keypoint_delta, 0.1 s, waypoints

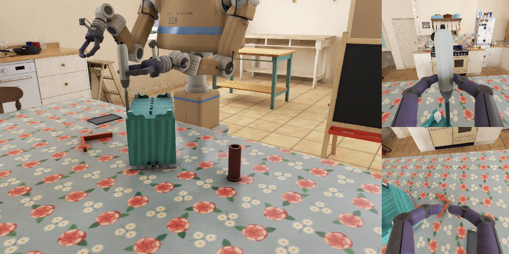R -440 158 1329, -26 75 -62, -80 19 56, 9, tips 0 -13 130, 0 13 130. L -210 168 1008, -68 4 -73, -73 0 68, 23, tips 0 21 145, 0 -19 146. Base. Camera 494, 0 33 94, 100 1 0

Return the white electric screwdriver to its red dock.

R500500500496500503503499498t500500500i500499500 L501461504517500482498499503t500473487i500538479 B500500500
